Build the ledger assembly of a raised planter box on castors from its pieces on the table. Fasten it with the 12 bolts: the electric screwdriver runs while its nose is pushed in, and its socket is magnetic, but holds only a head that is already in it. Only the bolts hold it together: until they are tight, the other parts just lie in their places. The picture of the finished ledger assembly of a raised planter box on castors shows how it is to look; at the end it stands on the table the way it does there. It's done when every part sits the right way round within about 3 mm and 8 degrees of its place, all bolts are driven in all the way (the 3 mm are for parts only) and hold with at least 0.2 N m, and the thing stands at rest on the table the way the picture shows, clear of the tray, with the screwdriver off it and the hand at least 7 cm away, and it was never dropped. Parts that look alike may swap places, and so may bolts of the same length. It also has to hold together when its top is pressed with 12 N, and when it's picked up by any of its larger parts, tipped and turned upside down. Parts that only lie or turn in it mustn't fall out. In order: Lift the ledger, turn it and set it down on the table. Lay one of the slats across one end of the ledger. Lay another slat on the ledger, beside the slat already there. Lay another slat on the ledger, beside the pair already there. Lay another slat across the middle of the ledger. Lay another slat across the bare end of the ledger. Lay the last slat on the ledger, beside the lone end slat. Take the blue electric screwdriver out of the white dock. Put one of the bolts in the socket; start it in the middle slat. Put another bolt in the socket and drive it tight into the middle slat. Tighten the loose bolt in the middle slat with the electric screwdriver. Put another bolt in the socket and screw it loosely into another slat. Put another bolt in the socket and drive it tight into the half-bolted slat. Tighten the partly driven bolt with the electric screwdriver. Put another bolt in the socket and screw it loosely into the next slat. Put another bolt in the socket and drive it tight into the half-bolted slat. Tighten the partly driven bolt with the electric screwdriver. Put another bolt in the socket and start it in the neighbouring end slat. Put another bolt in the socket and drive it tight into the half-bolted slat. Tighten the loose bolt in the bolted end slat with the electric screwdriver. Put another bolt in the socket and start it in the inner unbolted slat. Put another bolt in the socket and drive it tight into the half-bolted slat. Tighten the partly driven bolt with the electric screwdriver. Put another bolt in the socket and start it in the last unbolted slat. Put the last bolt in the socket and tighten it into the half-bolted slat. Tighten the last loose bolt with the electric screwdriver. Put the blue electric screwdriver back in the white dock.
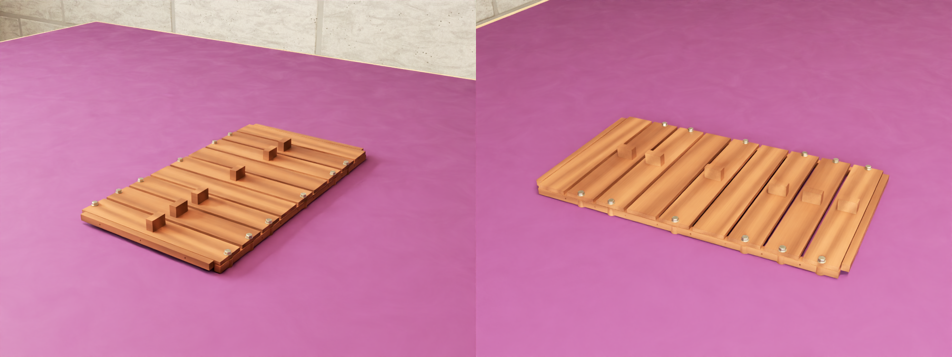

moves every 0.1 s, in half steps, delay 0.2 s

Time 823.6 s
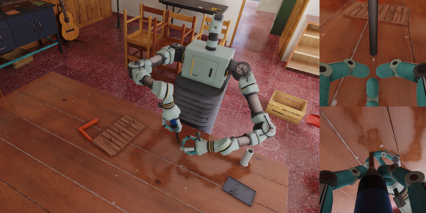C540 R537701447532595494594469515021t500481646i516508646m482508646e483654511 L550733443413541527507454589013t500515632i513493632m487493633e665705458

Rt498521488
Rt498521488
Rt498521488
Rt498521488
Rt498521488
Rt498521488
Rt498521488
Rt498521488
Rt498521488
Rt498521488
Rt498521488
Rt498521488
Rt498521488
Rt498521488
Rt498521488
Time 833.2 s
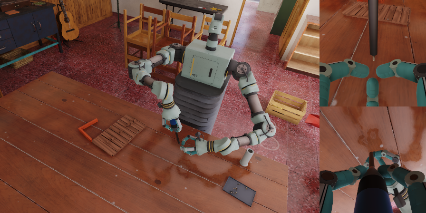C540 R537701447532595494594469515021t500481646i516508646m482508646e483654511 L550733443413541527507454589013t500515632i513493632m487493633e665705458

R490498512496492503500t498521489 L513498494514492488500
R478500524495484507500t498521489m528483479 L527498481532482474500
R465502534493476509500t498521489 L540498471549470464500
R451504547492466511500t498521488 L556500456565454451500
R442506554492458513500t498521488m529483478 L567502449575442439500
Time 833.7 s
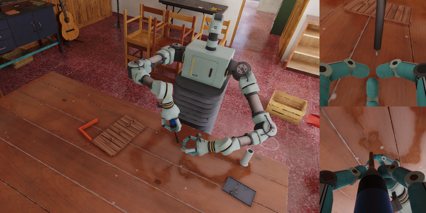C540 R536701448531595494594471519021t500481646i516508646m482508646e482654512 L552733441414544527500447585013t500515632i513493632m487492633e666703457

R439508559492452515500t498521488 L574502443580432434500
R437506559493450517500t498521488 L577502441580424432500
R437508559495450517500t498521489 L579502440576416435500
R435506559495450517500t498521489 L577500441572410435500
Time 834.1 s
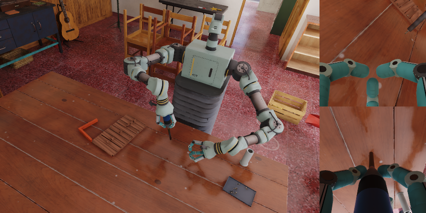C540 R527703456525597495589479541021t500481646i516508646m482508646e475652519 L563734433423560524457425551013t500515632i513493632m487492633e670694453

R435508561496450515500t498521489 L577500441567406438500
R435508561496450515500t498521489 L575502441561402439500
R435510561498450514500t498521489 L575504439555396440500e485468484
R435510561498450514500t498521488 L573504439549392441500
